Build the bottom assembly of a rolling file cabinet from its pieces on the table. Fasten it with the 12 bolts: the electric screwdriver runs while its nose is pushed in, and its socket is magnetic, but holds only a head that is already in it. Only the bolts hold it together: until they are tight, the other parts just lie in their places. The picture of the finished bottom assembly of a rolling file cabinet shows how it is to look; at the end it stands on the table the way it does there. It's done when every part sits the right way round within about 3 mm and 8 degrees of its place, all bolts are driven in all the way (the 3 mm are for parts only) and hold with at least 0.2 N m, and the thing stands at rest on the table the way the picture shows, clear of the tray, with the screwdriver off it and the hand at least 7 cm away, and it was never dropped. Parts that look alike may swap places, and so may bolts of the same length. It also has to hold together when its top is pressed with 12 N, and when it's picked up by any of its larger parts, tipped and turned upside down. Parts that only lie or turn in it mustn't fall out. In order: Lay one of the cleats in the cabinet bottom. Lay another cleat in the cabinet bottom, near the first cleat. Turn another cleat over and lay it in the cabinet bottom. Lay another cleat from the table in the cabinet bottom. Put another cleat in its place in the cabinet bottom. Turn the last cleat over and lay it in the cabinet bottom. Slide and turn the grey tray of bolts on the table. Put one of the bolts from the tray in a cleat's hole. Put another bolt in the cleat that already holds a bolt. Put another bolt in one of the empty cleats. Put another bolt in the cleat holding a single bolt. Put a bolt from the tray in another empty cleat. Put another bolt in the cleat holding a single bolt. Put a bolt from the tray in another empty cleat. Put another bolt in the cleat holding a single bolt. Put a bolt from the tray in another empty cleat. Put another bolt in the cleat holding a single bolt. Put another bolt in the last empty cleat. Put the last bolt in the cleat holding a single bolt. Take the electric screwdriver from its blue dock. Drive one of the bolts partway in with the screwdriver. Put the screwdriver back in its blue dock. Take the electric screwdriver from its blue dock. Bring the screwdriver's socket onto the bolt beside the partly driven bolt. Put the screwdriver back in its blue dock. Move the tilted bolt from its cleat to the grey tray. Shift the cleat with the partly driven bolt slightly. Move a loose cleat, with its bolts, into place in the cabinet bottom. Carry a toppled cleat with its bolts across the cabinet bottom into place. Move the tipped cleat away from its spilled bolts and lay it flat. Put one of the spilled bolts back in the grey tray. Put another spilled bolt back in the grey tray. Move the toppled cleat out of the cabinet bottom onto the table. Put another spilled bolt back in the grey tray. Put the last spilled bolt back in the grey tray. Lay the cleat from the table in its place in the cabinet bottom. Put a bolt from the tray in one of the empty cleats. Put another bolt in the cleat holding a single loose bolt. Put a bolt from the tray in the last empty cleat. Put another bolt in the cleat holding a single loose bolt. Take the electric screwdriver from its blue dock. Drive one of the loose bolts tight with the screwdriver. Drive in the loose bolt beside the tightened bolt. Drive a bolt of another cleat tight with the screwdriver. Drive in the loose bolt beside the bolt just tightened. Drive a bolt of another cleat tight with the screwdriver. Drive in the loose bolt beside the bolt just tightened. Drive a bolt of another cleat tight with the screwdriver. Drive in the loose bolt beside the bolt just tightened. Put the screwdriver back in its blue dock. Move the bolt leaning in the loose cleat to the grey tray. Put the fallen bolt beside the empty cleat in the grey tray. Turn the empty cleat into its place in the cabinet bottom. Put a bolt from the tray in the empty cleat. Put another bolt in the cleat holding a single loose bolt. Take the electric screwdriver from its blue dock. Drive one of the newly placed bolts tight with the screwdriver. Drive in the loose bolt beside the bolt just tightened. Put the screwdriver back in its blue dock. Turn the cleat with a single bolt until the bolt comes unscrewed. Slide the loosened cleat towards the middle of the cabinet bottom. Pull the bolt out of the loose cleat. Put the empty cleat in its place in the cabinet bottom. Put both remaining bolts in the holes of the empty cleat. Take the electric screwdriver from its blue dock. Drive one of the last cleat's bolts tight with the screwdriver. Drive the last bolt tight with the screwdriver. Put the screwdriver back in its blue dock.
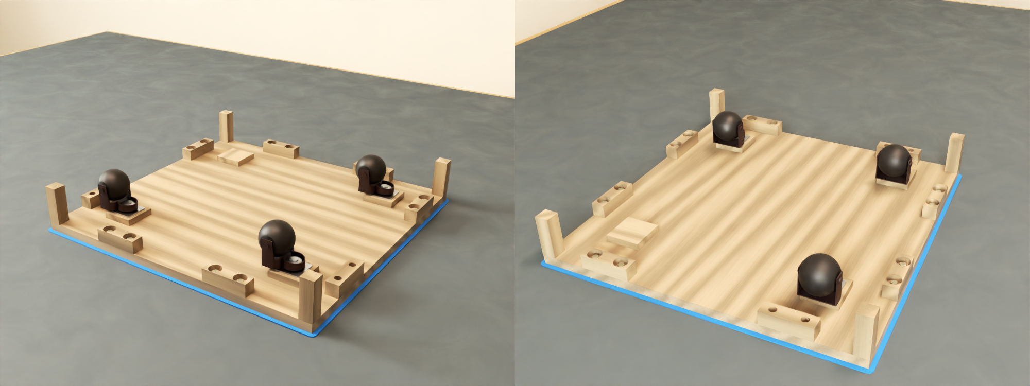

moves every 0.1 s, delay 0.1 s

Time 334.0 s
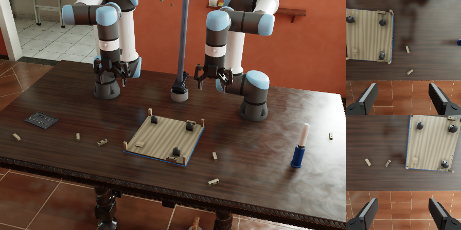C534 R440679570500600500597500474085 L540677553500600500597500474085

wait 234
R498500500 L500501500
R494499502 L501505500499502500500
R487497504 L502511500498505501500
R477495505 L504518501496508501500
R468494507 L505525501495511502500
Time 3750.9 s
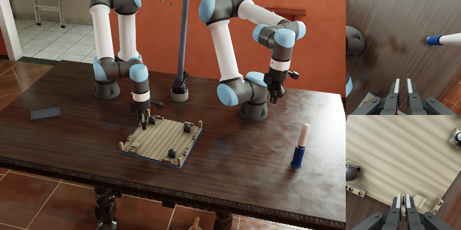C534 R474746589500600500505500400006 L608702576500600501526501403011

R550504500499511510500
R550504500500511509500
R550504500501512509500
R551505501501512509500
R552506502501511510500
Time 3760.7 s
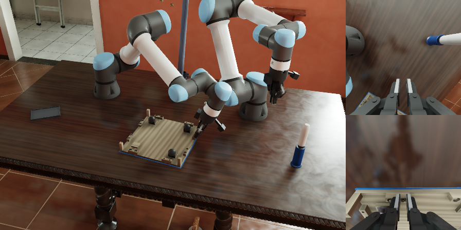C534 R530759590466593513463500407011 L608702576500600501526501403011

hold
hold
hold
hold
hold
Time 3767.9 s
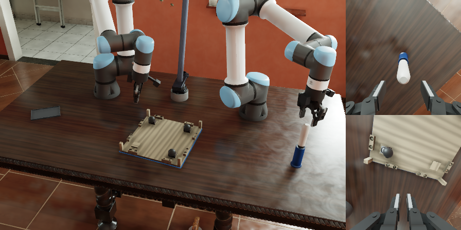C534 R453720611483598500494499400011 L637707546500600501540501408062

R451484512501495498500
R451483510501495498500
R450482511501495498500
R451482511500495498500
R452483512500495498500
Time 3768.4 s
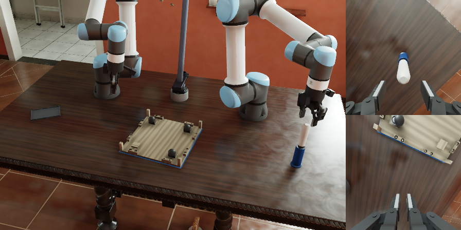C534 R427711618488599499505499400011 L637707546500600501540501408062

R453484512501495498500
R452484512501495498500
R451483511501495498500
R452483511502495498500
R453484512502494498500
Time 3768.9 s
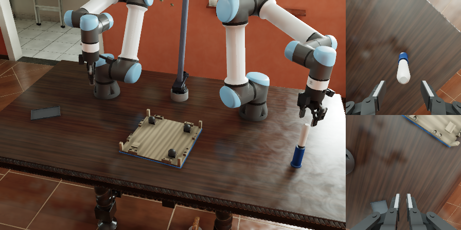C534 R401703624494600498514499401011 L637707546500600501540501408062

R453488511501494498500
R456493511501495498500
R463498509502496498500
R471503507502497498500
R481507504501498499500
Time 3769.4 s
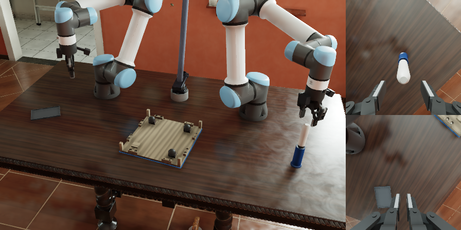C534 R379699630499600499524499403011 L637707546500600501540501408062

R490507502500498500500
R496504500
hold
hold
hold
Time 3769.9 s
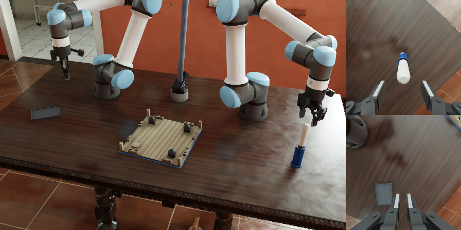C534 R375701631500600499526499403011 L637707546500600501540501408062

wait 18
L500501500
L500505500
L500510500
L500516499
L499519499
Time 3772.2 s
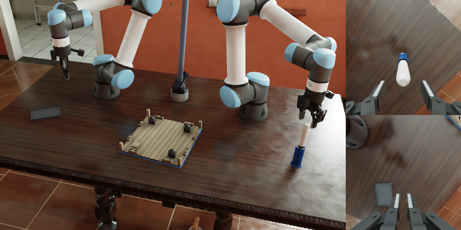C534 R375701631500600499526499403011 L637711546500600501540501408062

L499519500
L500517500499500500500
L501516500
L502514500
L501510500
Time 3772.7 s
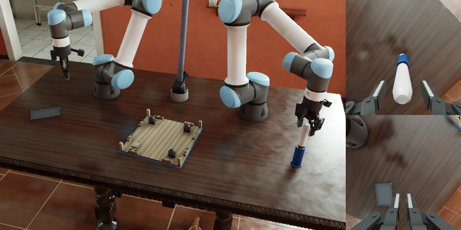C534 R375701631500600499526499403011 L638720546500600501540501408062

L500506501
L500503500
hold
hold
L500499500500500500460
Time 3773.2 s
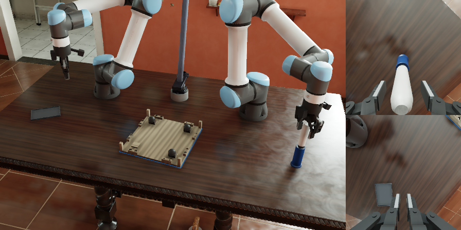C534 R375701631500600499526499403011 L638722546500600501540501408062

L500499500500500500460
L500500500500500500460
L500501500500500500490
L500501500500500500490
L500501500500500500490
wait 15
L500497500
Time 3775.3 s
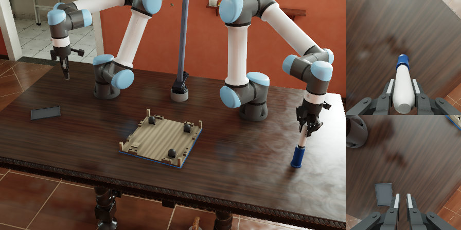C534 R375701631500600499526499403011 L638722546500600501540501408030

L500491500
L500481500
L500470500
L500459500
L499450501
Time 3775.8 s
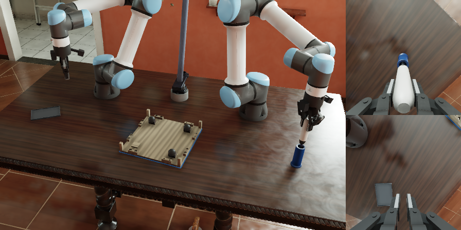C534 R375701631500600499526499403011 L638710546500600501540501408029

L498446501
L497445500
L492452502
L485461505
L476474510500500500500
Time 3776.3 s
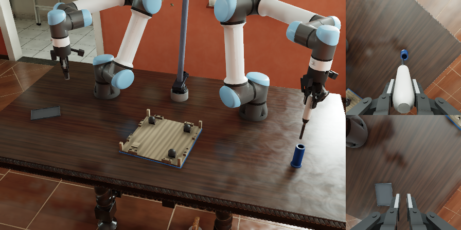C534 R375701631500600499526499403011 L634684548500600501540501408029

L468487515
L460498519
L454505521
L452509522
L452512522
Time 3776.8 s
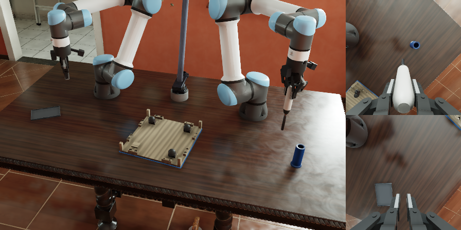C534 R375701631500600499526499403011 L612683558501600501540500408029

L451512522
L451510522
L451510522
L451511521
L452510520
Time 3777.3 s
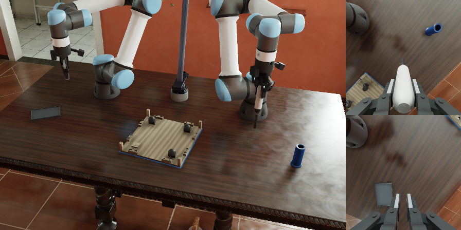C534 R375701631500600499526500403011 L586690570501600501540500408029

L453510520
L453511520
L453512521
L453513521
L452514520
